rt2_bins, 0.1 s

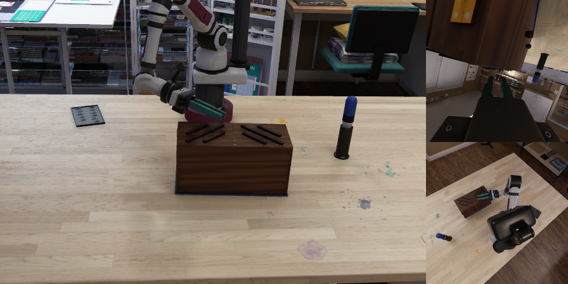R 378 -6 187, 50 84 -21, -86 46 -21, 16. Camera 1669 -161 808, -87 9 -48, 8 100 4

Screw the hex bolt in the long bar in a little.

0 128 128 128 116 120 149 204
